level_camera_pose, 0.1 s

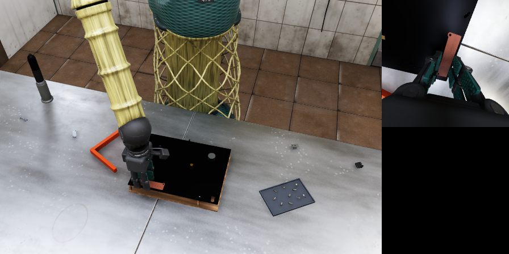R -149 942 663, 1 100 0, -26 0 -97, 27. Base. Camera 1762, 0 73 69, 100 0 0
R463736416501600500474500403027 B500500500

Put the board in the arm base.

R462736416500600500474500403037
